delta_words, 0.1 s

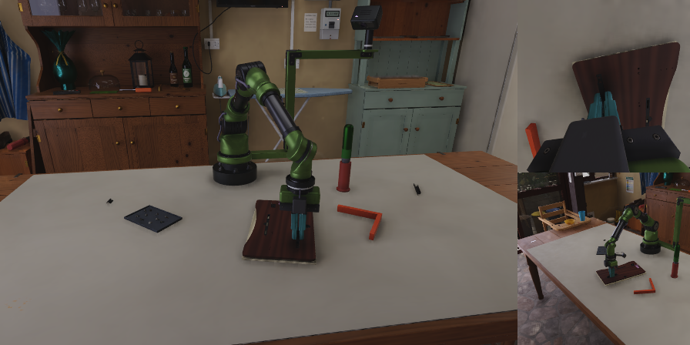R 99 464 770, 0 100 0, -99 0 12, 7. Camera 507, 0 36 93, 100 0 0

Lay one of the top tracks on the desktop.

R right 2 down 6 away 2
